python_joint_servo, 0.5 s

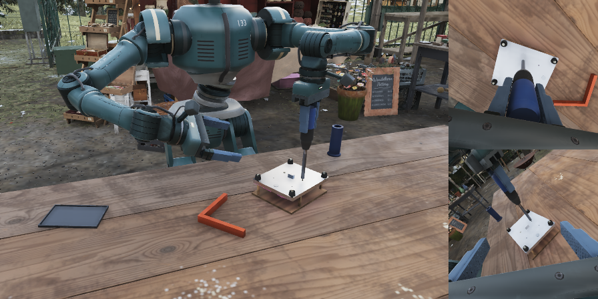R joints 59 50 -66 85 -39 60 -63, 503 -123 209, 0 95 -31, 94 -11 -32, 110. L joints 92 28 -87 90 -89 94 90, 493 103 216, 1 0 -100, 47 -88 0, 34. Torso joints 380. Base. Camera 1282 -423 557, -86 31 -41, 34 94 0
right.servo_j([1.024, 0.881, -1.143, 1.478, -0.675, 1.053, -1.092])
right.gripper.move(0.110)
left.servo_j([1.603, 0.488, -1.524, 1.566, -1.546, 1.636, 1.573])
left.gripper.move(0.034)
torso.move(0.380)
base.move(0.000, 0.000, 0.000)

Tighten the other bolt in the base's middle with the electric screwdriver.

right.servo_j([1.025, 0.880, -1.144, 1.477, -0.675, 1.053, -1.091])
left.servo_j([1.594, 0.487, -1.528, 1.565, -1.554, 1.628, 1.572])
left.gripper.move(0.000)
